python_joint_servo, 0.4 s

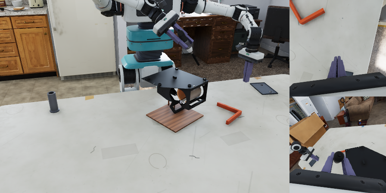R joints 120 26 -114 126 44 -40 121, 460 76 331, 56 61 -56, 38 -79 -48, 30. L joints 50 75 -61 97 78 -83 -55, 413 460 90, -1 3 -100, -97 -25 0, 2. Torso joints 385. Base. Camera 1528 -378 659, -86 20 -47, 23 97 0
right.servo_j([2.099, 0.447, -1.982, 2.207, 0.769, -0.702, 2.107])
right.gripper.move(0.030)
left.servo_j([0.874, 1.312, -1.060, 1.692, 1.363, -1.440, -0.967])
left.gripper.move(0.002)
torso.move(0.385)
base.move(0.000, 0.000, 0.000)

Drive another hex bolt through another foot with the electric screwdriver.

right.servo_j([1.916, 0.322, -1.932, 2.232, 0.522, -0.877, 2.274])
right.gripper.move(0.001)
left.servo_j([0.973, 1.128, -1.081, 1.645, 1.293, -1.670, -0.239])
left.gripper.move(0.000)
torso.move(0.387)
